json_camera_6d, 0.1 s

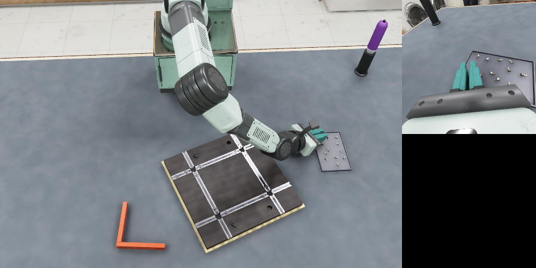R 388 4 1285, 77 -14 62, 52 69 -50, 9. Camera 1071, 0 -58 -81
{"arm": {"position": [0.388, 0.004, 1.285], "rotation": [0.360, -0.708, -0.607, 0.521, 0.692, -0.499], "gripper": 0.009}}

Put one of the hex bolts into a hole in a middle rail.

{"arm": {"position": [0.388, 0.005, 1.287], "rotation": [0.360, -0.709, -0.607, 0.521, 0.692, -0.499], "gripper": 0.009}}
